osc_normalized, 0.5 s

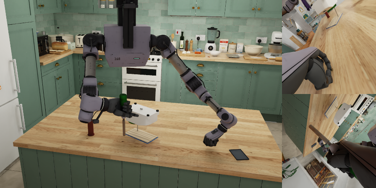R 573 -17 384, 42 90 -13, -88 36 -32, 0, tips 33 78 94, 26 110 121, 5 37 66, -11 32 64, -25 27 65. L 303 509 10, 0 0 -100, 2 100 0, 0, tips 15 -39 107, 21 -51 109, 5 -43 68, -12 -41 60, -27 -38 54. Base. Camera 1739 -163 901, -93 14 -33, 14 99 1

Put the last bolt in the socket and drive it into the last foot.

[-0.025, 0.288, 0.479, -0.012, -0.001, 0.043, 1.00, 0.000, 0.000, 0.000, 0.001, -0.007, 0.007, 0.000, 0.000, 0.006, 0.000, 0.000, 0.000, 0.000, 0.000, 0.000, 0.144, -0.289, 0.167, -0.112, 0.195, 0.274, 1.00, 0.005, -0.012, -0.004, -0.001, 0.016, -0.007, 0.000, -0.006, -0.015, -0.001, -0.009, -0.016, -0.002, -0.008, -0.015, 0.000, 0.000, 0.000]
